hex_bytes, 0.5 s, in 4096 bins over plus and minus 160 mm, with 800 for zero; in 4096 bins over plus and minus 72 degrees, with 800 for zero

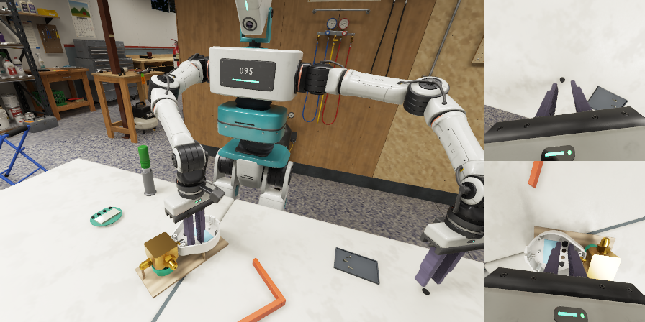R -106 485 453, 1 100 1, -71 1 -71, 18. L 487 491 363, 0 100 1, -98 0 -18, 33. Base. Camera 540, 2 45 89, 100 -4 0

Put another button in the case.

7BA7D15D67FF8007C0BD2800800800800800800BD2800800800
